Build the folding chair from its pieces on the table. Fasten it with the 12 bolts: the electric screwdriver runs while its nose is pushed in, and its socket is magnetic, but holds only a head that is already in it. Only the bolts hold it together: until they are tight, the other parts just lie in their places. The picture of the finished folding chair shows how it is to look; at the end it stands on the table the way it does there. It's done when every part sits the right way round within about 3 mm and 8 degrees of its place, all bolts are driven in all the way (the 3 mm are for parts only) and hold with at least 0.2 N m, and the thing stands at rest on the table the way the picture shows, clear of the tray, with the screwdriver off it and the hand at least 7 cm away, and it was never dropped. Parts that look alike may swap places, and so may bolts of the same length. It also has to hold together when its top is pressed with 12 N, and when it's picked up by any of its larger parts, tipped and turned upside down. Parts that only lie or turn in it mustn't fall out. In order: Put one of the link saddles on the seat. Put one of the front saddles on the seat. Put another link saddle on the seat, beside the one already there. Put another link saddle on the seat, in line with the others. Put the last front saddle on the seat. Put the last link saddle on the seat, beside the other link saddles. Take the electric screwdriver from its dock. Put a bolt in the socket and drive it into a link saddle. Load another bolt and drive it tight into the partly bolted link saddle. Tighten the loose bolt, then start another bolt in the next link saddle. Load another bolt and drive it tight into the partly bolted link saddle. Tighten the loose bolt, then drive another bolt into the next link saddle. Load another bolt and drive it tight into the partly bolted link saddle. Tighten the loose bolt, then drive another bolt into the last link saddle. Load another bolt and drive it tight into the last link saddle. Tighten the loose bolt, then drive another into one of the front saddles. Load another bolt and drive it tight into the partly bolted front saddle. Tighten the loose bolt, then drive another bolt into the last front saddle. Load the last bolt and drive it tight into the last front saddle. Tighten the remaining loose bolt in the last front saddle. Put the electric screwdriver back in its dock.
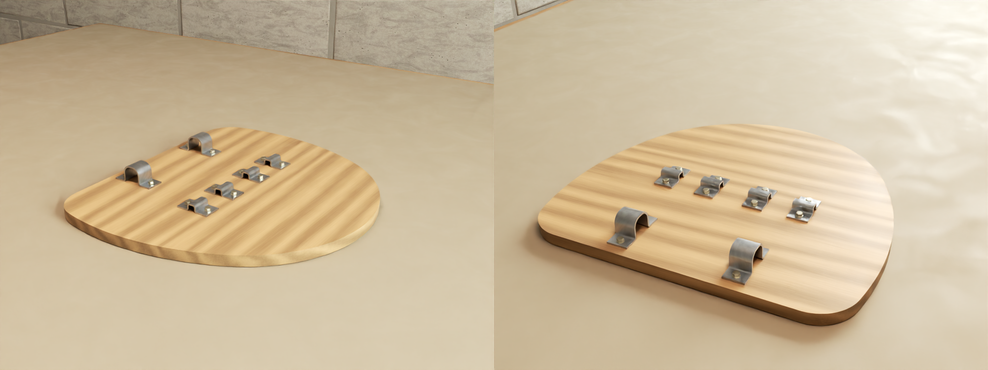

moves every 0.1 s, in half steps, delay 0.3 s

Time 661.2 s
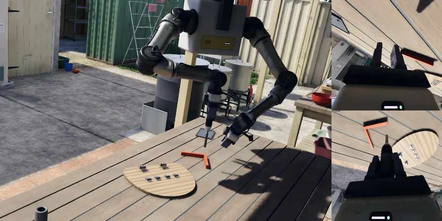C517 R565633665501600501501501400031e484571659 L603681711473588539486536408024e669591725

R409524451 L478508604502486458500
R409526451 L481506607500486460500e461546531
R414524457 L483502608498488460500e464552543
R426518466 L486500610496488462500e462554549
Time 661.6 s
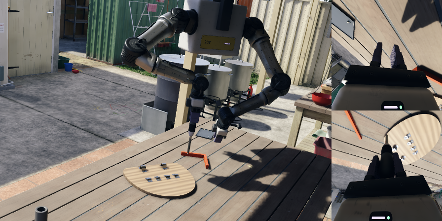C517 R545638655501600501501501400031e468564665 L597683733498592540508540409024e660596725

R445512473 L489500610495490464500e465556562
R465508480 L494500606494490465500
R482504491 L496502608492490464500
L493502605491490466500
